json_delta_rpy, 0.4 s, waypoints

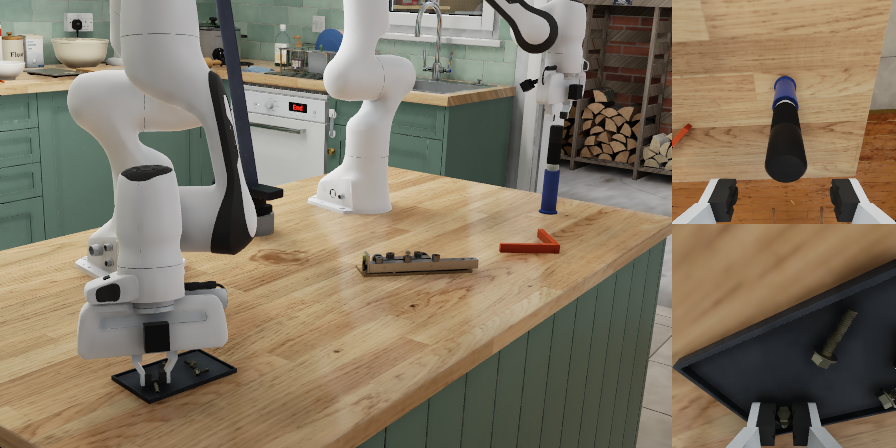R 436 -665 779, 14 -10 -98, 57 82 0, 11. L 430 666 1015, 0 0 -100, 5 100 0, 62. Camera 1260 -1361 1295, -58 77 -27, 79 61 3

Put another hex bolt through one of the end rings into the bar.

{"right": {"position": {"x": 2.2, "y": 5.3, "z": 24.6}, "grip": 0.00}, "left": {"position": {"x": -0.1, "y": 0.0, "z": 0.2}}}
